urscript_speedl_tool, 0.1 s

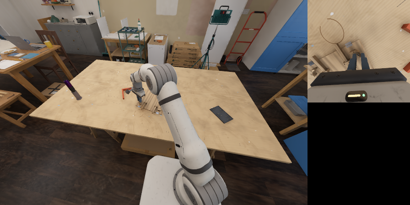R -121 635 601, 0 100 0, -71 0 71, 13. Base. Head 10 48. Camera 675, 0 74 67, 100 0 0

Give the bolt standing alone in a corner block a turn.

speedl(in_tool([0.003, -0.001, -0.008, 0.00, 0.00, -0.76]), a=5)
rq_move(225)
set_base([0.000, 0.000, 0.00])
set_head([0.00, 0.00])
